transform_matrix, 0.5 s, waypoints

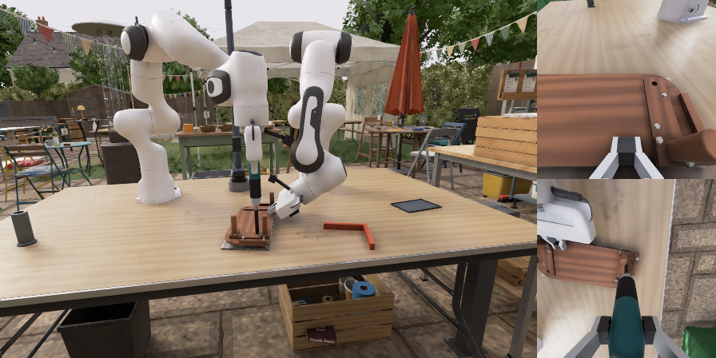R 573 25 227, 0 1 -100, 100 -7 0, 31. L 395 94 34, -21 -83 -52, -97 24 -1, 0. Camera 1301 -38 380, -96 13 -25, 14 99 -3
right matrix: 0.067 0.998 0.001 0.573 0.998 -0.067 0.009 0.025 0.009 0.000 -1.000 0.227; gripper: 0.031
left matrix: -0.132 -0.970 -0.206 0.395 -0.507 0.244 -0.827 0.094 0.852 -0.005 -0.524 0.034; gripper: 0.000

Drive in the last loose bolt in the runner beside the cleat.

right matrix: 0.067 0.998 0.001 0.573 0.998 -0.067 0.012 0.022 0.012 0.001 -1.000 0.227; gripper: 0.022
left matrix: -0.129 -0.970 -0.206 0.393 -0.513 0.244 -0.823 0.094 0.848 -0.001 -0.530 0.029
